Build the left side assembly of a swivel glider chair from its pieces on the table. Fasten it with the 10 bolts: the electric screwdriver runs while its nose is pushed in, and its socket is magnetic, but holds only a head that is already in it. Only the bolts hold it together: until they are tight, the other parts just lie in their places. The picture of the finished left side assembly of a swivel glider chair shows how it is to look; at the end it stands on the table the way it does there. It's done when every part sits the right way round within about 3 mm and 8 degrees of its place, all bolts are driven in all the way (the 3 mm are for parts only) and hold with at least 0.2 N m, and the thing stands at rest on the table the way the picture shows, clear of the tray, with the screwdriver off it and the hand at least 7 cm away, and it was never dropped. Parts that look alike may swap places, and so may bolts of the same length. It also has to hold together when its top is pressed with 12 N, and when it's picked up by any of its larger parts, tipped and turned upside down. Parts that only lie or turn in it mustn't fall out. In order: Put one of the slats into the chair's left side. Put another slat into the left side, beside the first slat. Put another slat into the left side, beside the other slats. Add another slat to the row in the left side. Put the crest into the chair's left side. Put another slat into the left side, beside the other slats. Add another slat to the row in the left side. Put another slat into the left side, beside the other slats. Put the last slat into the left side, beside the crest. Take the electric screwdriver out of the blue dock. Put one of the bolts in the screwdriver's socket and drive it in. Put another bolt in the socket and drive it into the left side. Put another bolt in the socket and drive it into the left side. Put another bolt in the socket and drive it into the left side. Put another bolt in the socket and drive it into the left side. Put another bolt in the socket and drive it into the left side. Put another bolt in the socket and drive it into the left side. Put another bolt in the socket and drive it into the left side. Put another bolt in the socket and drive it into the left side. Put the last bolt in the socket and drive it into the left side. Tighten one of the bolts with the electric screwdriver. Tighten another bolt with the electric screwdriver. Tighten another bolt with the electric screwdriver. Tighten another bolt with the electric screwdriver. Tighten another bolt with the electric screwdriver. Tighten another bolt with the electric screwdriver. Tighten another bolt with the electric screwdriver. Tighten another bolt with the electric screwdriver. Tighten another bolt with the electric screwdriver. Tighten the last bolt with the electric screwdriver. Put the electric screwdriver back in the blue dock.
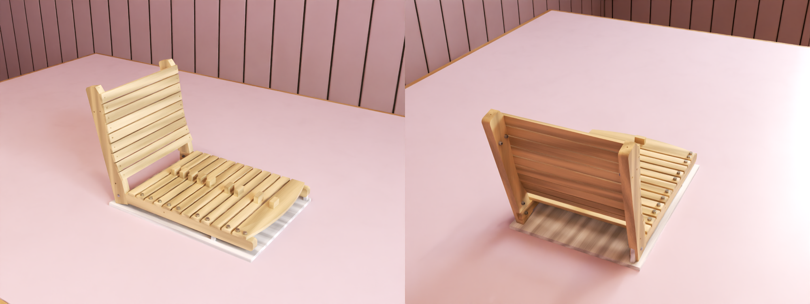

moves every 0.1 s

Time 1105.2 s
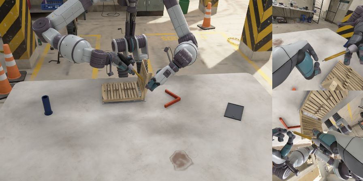C533 R505668594595482526494570571000t586617597i531558600m506549587e367640631 L520702573440573532537490592000t524456633i527428635m509446593e595684686

hold
hold
hold
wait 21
R499498500 L501499500
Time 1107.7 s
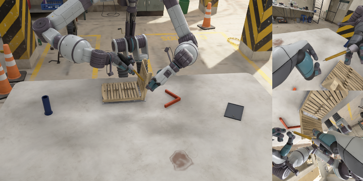C533 R505668594595482526494570571000t586617597i531558600m506549587e367640631 L521702572440573532537490592001t524457633i527426635m509446593e595684685

R497496501 L503499499
R493493503500500501500 L509498496500499500500
R486491508501499503500 L518497494501497499500
R480493515502498506500 L528498493502493498500
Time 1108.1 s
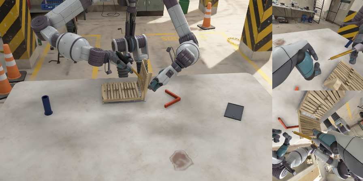C533 R502666596595483526493569572000t586617597i531558600m506549587e364636632 L525701571440573531536489593001t524457633i527426635m509446593e597683685

R477498522503497509500 L537501494503488497500
R476502526504496512500 L541505495503485496500
R476505527504495514500 L541506495503483495500
R477508527505495516500 L538507496504483495500
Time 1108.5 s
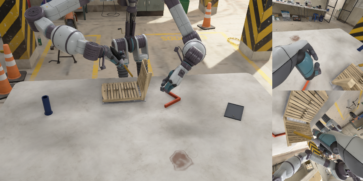C533 R492667607595497530479562575000t586617597i531558600m506549587e356623635 L541703568438575522515484598001t524457633i527426635m509446593e604682690

R478509526506495517500 L536509498505483495500
R480510525506494517500 L534508497504483495500
R482512525505494517500 L533507496504482494500
R483515525505494517500 L530507497504482494500e509499509
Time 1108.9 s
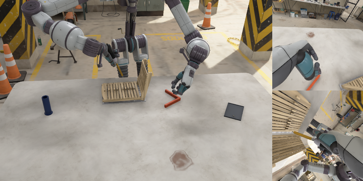C533 R484672617592514536462550578000t586617597i531558600m506549587e354616636 L555706566439578513491477597001t524457633i527426635m509446593e608682696

R483517526506494517500 L528507499504483495500
R483519526506494517500 L527508499504483495500
R481522525505494517500 L526508498504483494500
R480524524505495515500 L526507498504483494500
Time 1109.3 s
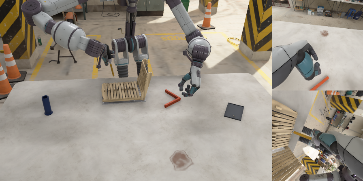C533 R474682630582534546445529578000t586617597i531558600m506549587e354616636 L569710564444583501461473588001t524457633i527426635m509446593e610682699

R482525523504496513500 L526506498504483495500
R486524520503496510500 L526506498504483495500
R488523517502497507500 L527506497504482494500
R490520511 L527507497505482494500
